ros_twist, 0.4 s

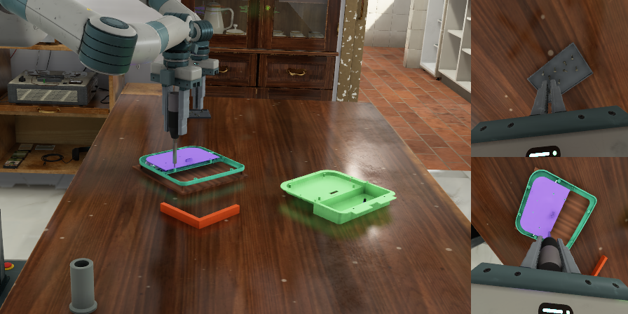R 502 -206 140, 0 0 -100, 81 -59 0, 35. L 555 409 35, 0 0 -100, -92 40 0, 7. Base. Camera 567 -1876 654, 5 94 -33, 100 -4 4

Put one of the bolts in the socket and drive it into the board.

right_twist: {linear: {x: 0.000, y: 0.000, z: -0.008}, angular: {x: 0.00, y: 0.00, z: 0.00}}
right_gripper: {position: 0.025}
left_twist: {linear: {x: 0.000, y: 0.000, z: 0.000}, angular: {x: 0.00, y: 0.00, z: 0.00}}
left_gripper: {position: 0.009}
cmd_vel: {linear: {x: 0.000, y: 0.000}, angular: {z: 0.000}}
